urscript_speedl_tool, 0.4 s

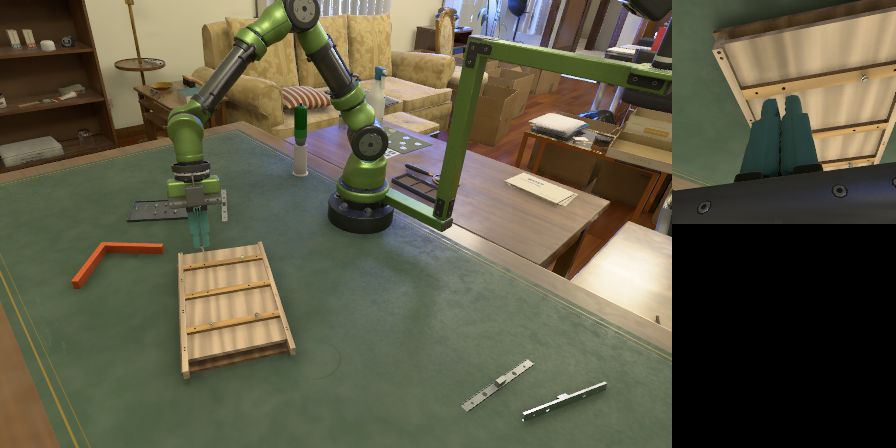R -241 485 692, 9 96 -28, 95 0 32, 6. Camera 1331, 3 53 85, 100 -5 0

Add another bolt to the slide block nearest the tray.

speedl(in_tool([0.004, 0.001, 0.012, 0.00, -0.01, 0.00]), a=5)
rq_move(255)
